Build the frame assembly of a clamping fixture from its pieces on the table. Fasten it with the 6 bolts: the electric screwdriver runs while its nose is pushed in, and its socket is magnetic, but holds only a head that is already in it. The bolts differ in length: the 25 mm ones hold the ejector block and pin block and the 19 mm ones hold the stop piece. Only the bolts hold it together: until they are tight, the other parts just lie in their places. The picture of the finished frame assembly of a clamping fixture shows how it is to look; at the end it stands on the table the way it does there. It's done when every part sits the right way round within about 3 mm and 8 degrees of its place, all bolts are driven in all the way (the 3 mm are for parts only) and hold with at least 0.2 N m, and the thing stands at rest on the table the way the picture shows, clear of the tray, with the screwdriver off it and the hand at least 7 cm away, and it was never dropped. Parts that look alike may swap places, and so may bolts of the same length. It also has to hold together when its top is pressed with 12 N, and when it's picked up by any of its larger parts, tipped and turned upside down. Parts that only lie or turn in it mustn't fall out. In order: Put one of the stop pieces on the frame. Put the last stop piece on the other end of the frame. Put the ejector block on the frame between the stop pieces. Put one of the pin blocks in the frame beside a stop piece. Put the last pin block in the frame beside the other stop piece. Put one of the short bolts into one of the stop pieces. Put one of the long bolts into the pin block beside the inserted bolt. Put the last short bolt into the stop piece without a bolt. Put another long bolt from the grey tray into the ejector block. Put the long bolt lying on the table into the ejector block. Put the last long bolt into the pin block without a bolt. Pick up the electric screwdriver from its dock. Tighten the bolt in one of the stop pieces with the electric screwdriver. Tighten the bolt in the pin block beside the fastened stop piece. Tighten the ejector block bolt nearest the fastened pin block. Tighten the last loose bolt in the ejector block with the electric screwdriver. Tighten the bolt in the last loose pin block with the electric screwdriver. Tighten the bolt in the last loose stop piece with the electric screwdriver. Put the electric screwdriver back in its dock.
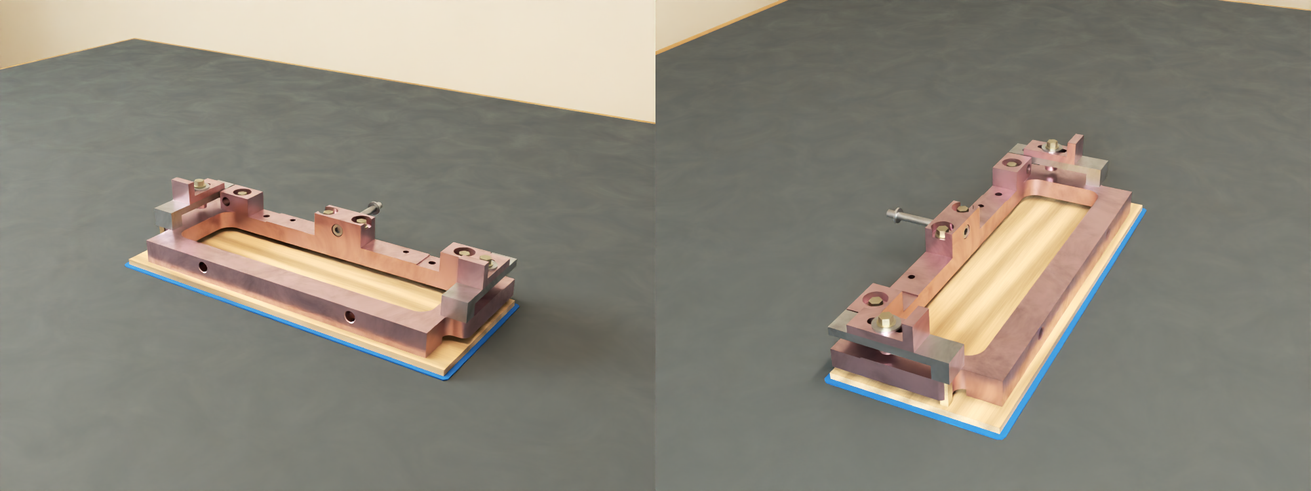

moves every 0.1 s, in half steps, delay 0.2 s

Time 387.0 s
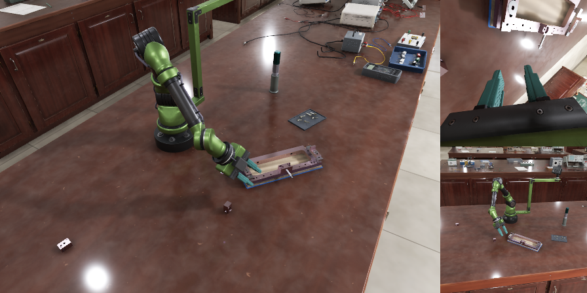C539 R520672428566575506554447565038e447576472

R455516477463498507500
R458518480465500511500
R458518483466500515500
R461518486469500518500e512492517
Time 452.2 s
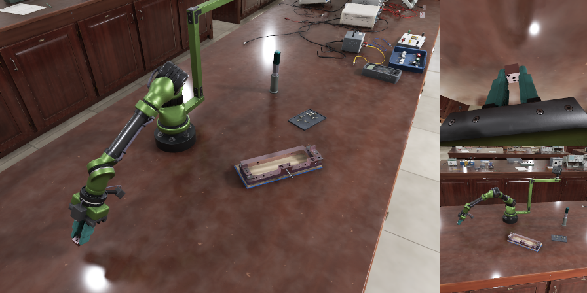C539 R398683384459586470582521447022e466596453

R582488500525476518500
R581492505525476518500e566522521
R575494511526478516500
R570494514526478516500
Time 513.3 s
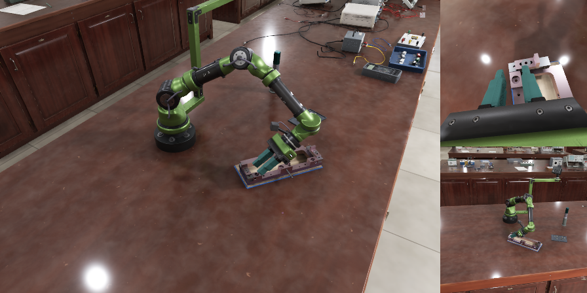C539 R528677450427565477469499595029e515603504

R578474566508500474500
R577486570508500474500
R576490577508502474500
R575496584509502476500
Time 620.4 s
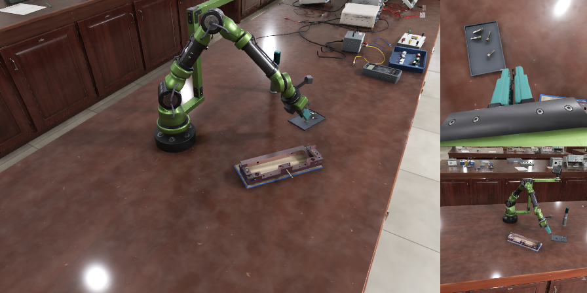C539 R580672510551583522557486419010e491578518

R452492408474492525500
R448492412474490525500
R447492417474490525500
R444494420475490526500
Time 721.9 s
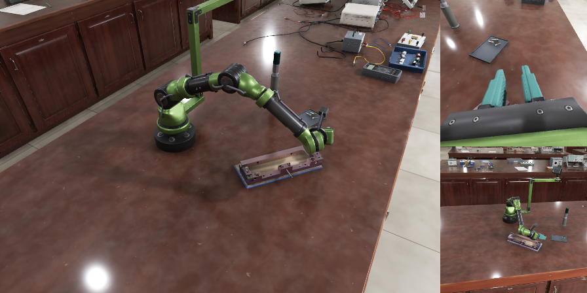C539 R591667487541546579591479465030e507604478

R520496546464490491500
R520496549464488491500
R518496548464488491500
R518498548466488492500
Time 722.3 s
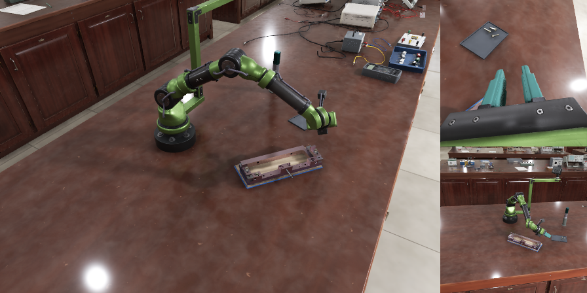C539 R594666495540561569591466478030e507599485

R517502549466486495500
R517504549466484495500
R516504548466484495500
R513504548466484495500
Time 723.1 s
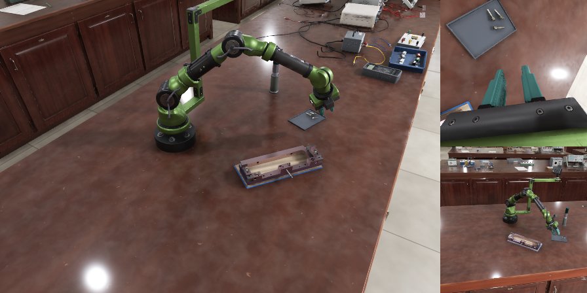C539 R601667518533587536588458522030e509593511

R507516551468482502500
R506518552468480502500
R503520552468480502500
R506520552468480505500
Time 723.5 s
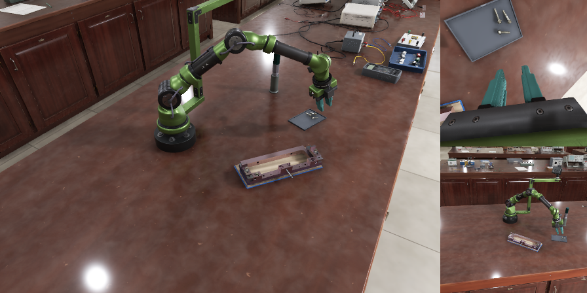C539 R603670529528594518584467544030e511597523

R507522551469480507500
R506524552469480507500
R504526551471482508500
R503532544475484506500
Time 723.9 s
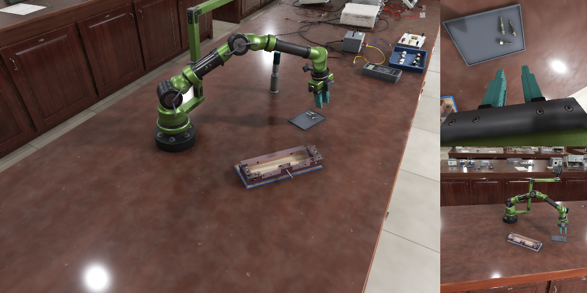C539 R604675540523597499576483562030e515607534

R502536532480486506500
R502532521487492505500
R502526510
R502516504499498499500
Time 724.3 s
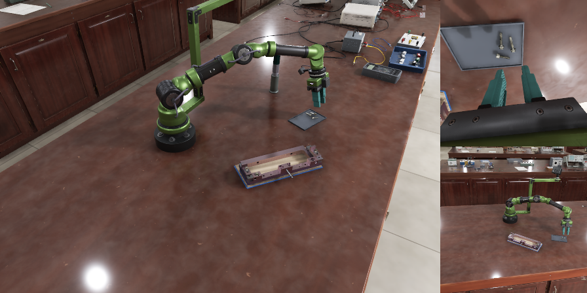C539 R605681548519597485570497572030e518618540

R501506501500498500500
hold
hold
hold
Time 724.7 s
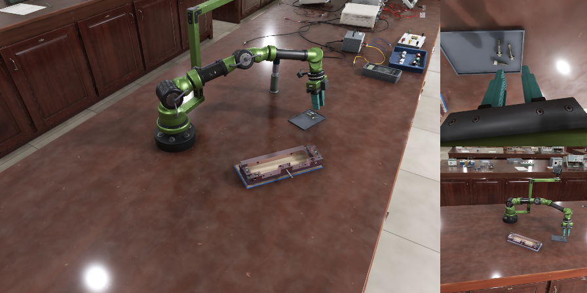C539 R605684550519597483568500573030e519623541

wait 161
R500500500500500500485
R500504497
R500508497500502500500
R503516497
R504526498
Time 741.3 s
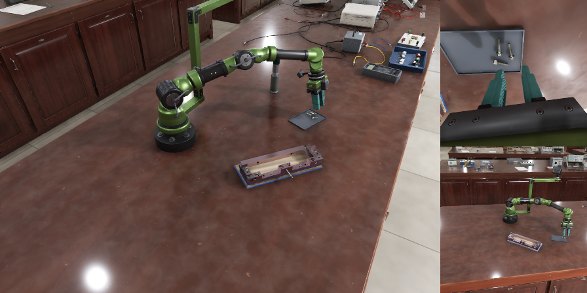C539 R605685549519597483568500573030e519622541

R503530500
R501530501
R500526503
R500522500
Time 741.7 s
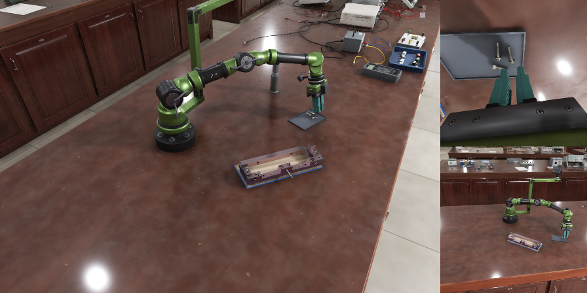C539 R606690549519597483569500572015e520626540

R500514500
R499508499
R500504500
R500504500
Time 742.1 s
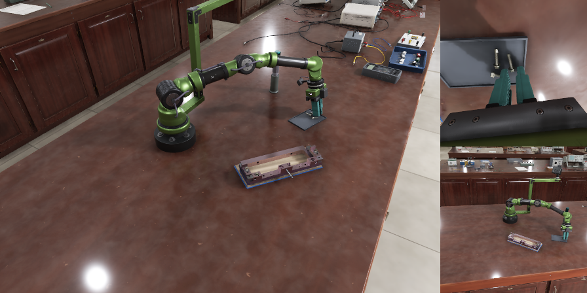C539 R605694549519597483569500572015e520627541

hold
hold
hold
R500502500500500500485
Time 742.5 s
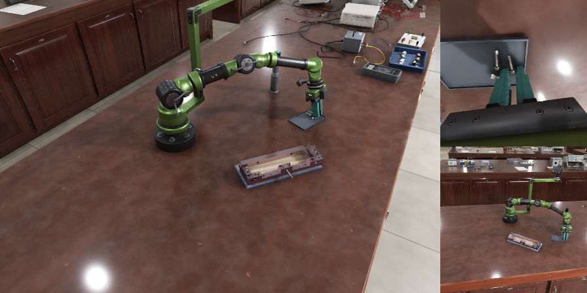C539 R605695549519597483569500572014e520627541

hold
hold
hold
hold
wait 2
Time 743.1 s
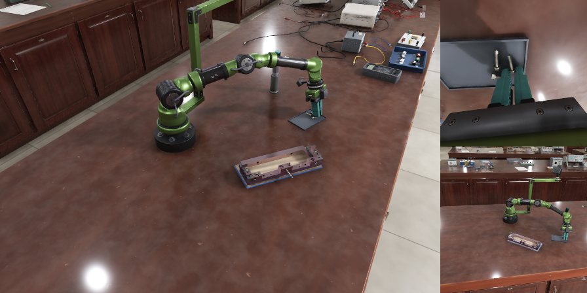C539 R605695549519597483569500572010e520627541

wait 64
R500498500
R499488499
R500472500
R499456501
R487448505
R461450512
R434460517e449392513
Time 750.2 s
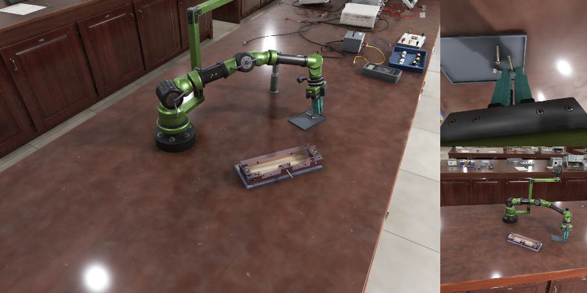C539 R605688549519597483569499572010e518621541

R414474521e442390497
R406488521e446404485
R404498517e451420476
R404508511e457436470
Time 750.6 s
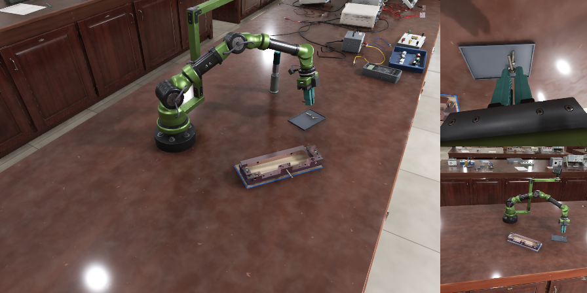C539 R590680553519597483569499573010e506599541

R404518508e464448469
R411528507e474462472
R425538506e488480478
R445544506e501494484
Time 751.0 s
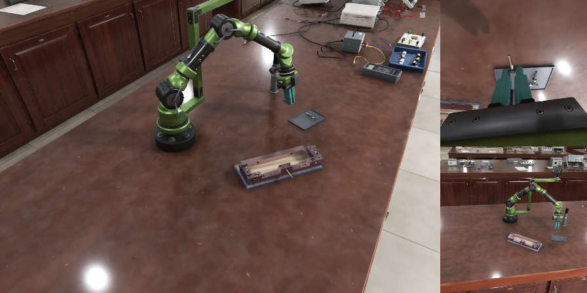C539 R572682556519597483569499573010e499588537

R469542504
R484536502e517512494
R496526499
R501518499
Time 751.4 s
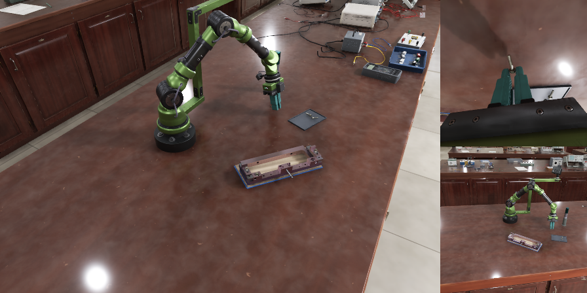C539 R559692557519597482569500573010e499587533

R503512500
R500510500
hold
hold
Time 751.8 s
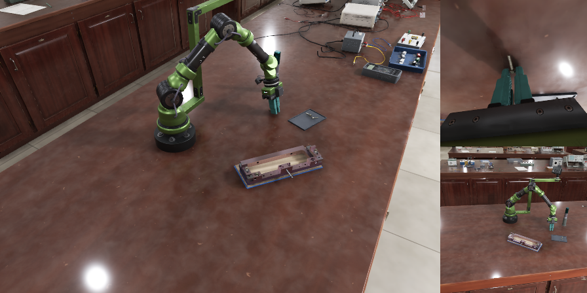C539 R559695557519597483569500572010e501588533

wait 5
R500502500500500500515
R500502500500500500513
hold
hold
hold
hold
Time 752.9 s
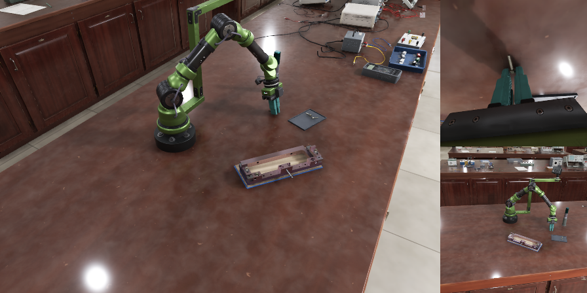C539 R559696557519597483569500572016e501588533

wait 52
R500498500
R500490500
R500478500
R503460500501498501500
R510448501500492503500
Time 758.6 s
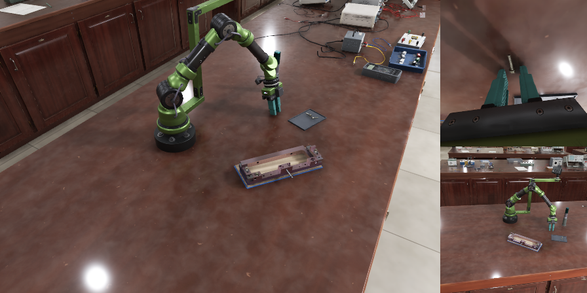C539 R559694557519597483569500572023e500587533

R523450497500482506500
R534462491500474508500
R542472487500470508500
R543480486500466508500
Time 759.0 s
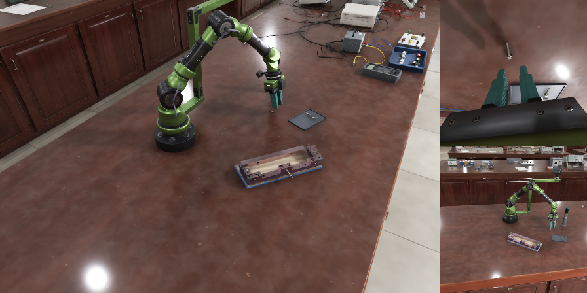C539 R562685557518597484564501577023e498585530

R543488486502466510500
R545494485502466510500
R548496484502466507500
R546498486502466507500
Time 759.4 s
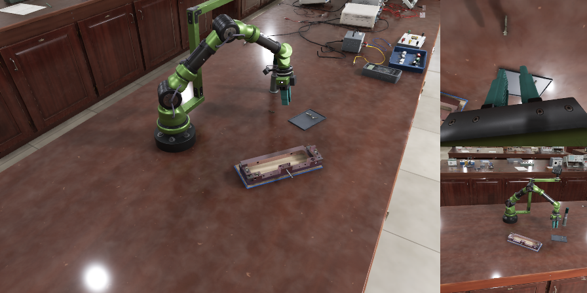C539 R572680553514599490541504591023e505590524

R545502485502466507500
R546504483503464506500
R545506482503464506500
R545510479503466506500
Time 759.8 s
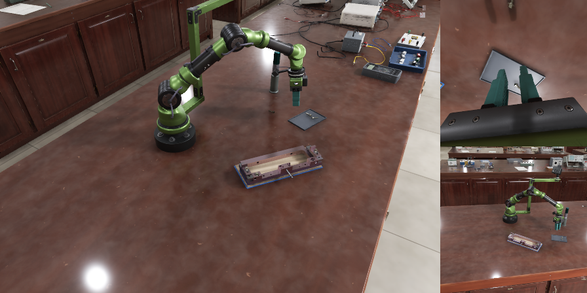C539 R582680550510599494516504599023e511597521

R542514479503466506500
R539516479504468504500
R534518485503474503500
R527518489501480501500
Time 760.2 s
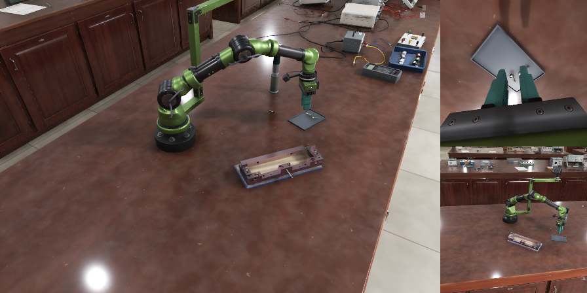C539 R591683546506600499490502599023e518607518

R517516494501488501500
R508514497501494501500
hold
hold
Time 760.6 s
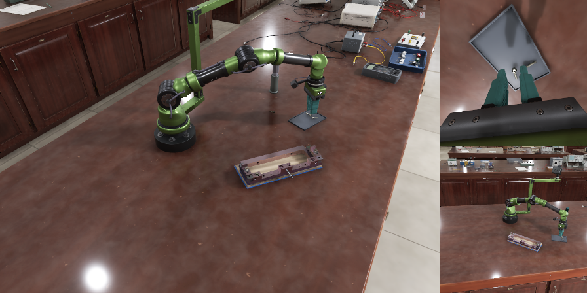C539 R596686544505600501477500597023e521614519

R500500500
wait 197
R500502500500500500490
R501506501
R501510501
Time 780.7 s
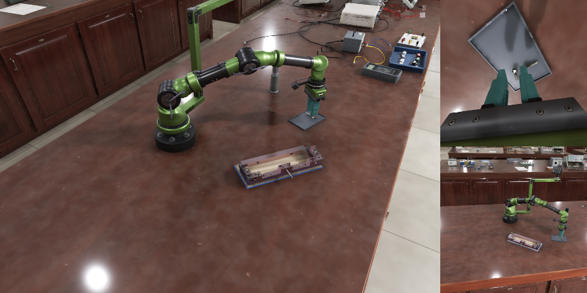C539 R596687544505600502477500597023e521614519

R501518501
R500524500
R500524500
R503520500
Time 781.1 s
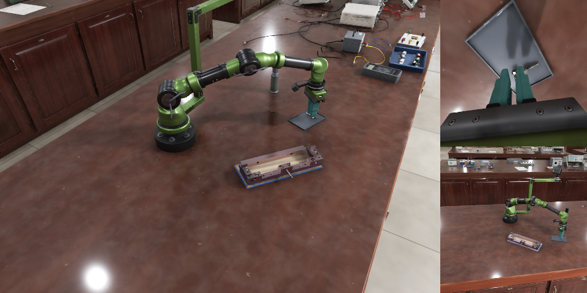C539 R596691544505600502477500597013e522616519

R501518499
R499514499
R499510499
R500508500
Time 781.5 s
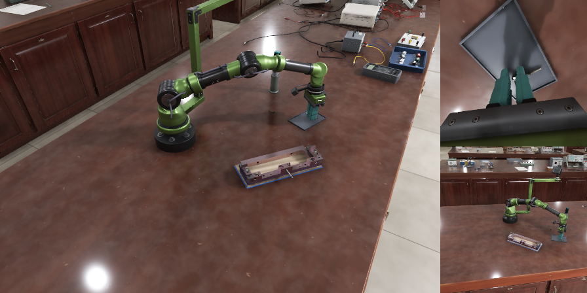C539 R596695544505600502477500597013e522617519

hold
hold
R500498500500500500486
R500500500
R500500503
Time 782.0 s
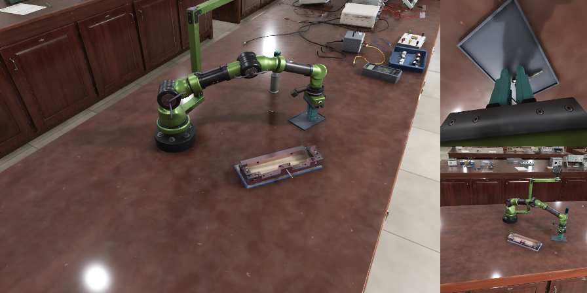C539 R596696544505600502477499597013e523618519

hold
hold
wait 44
R500494500
R499482499
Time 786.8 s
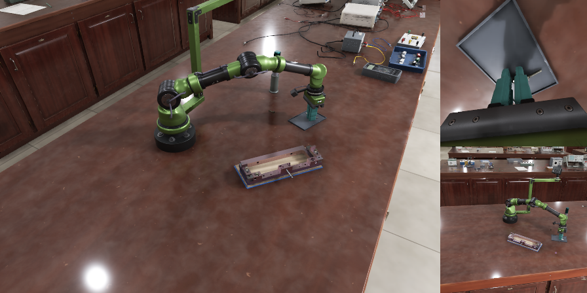C539 R596695544505600502477499597010e523618519

R500460492497498500500
R498440479494496503500
R496432455486492509500
R492434427478488515500
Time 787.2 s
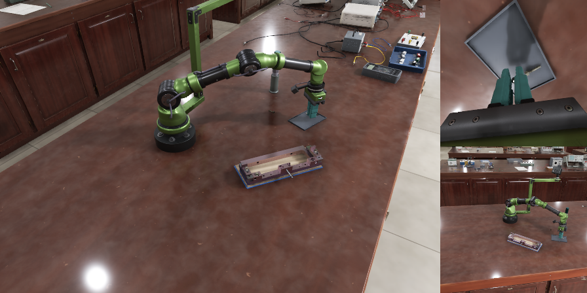C539 R596688542504600500475501597010e521614519

R486448416474484519500
R482460417474484522500
R476470417474484522500
R471474415474484522500
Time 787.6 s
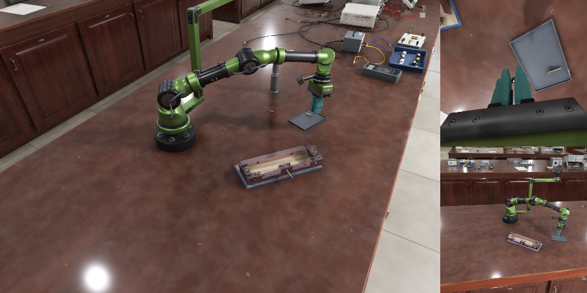C539 R594677527494599485466512593010e521615520

R466478416472484523500
R464482419474484525500
R462484420475484526500
R462484420475486526500
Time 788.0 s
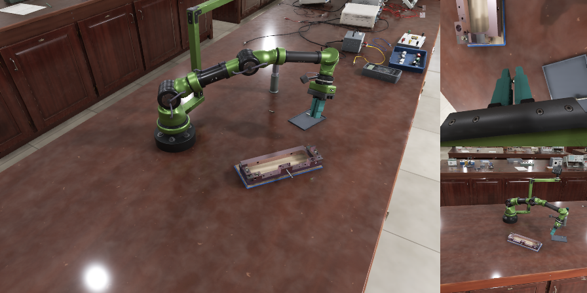C539 R588671510482592465452523585010e522615519

R462488423475486526500
R461492428475486526500
R458494430477488528500e494486489
R456494433478488529500
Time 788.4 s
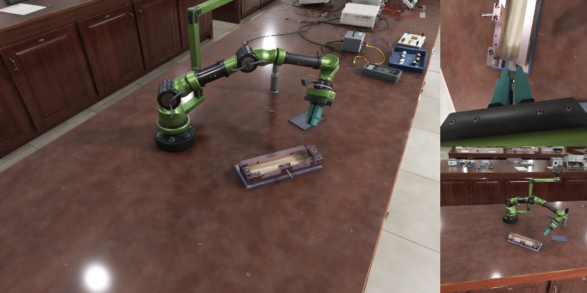C539 R578668491469577445437526573010e520611518

R453496436478488529500
R453498439478490529500
R453502439480492530500
R452504438480492530500
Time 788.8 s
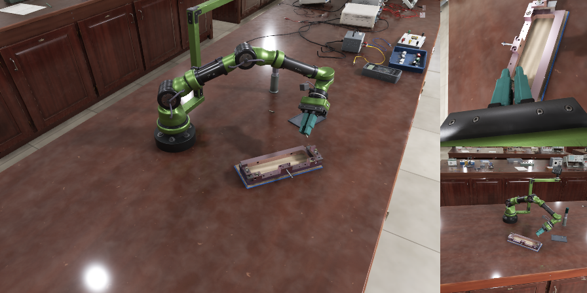C539 R570667478460562432427523564010e519608516

R447504439480492530500
R446506444480492530500
R448510451480494530500
R451514456482496530500
